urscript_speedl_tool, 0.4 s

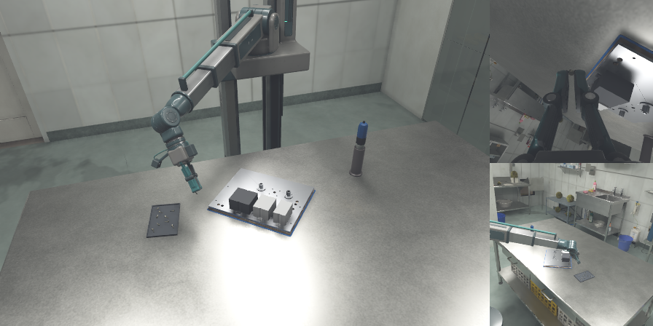R -182 713 914, 38 78 -49, 19 45 87, 6. Base. Camera 831, -2 57 82, 100 4 0

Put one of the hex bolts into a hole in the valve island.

speedl(in_tool([-0.088, 0.046, -0.001, -0.18, 0.26, -0.63]), a=5)
rq_move(239)
set_base([0.000, 0.000, 0.000])
